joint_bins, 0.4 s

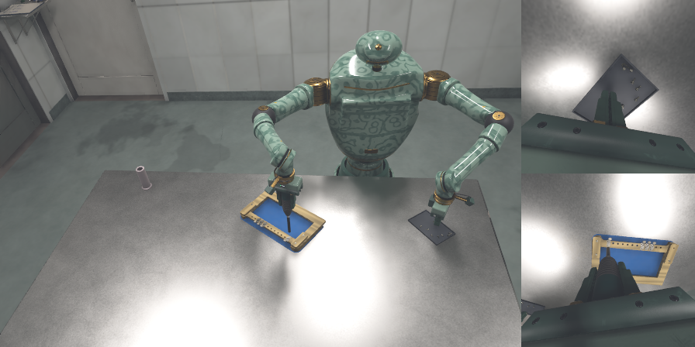R joints 113 45 -94 68 -124 117 4, 619 -356 210, 2 0 -100, -33 -94 0, 35. L joints 104 35 -111 89 -112 81 -90, 555 203 29, 0 0 -100, 87 -49 0, 2. Torso joints 230. Base. Camera 1646 -253 1282, -74 -13 -66, -8 99 -11

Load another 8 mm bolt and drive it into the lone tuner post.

122 142 152 166 143 122 163 59 123 117 150 119 152 128 131 7 128 128 128 128
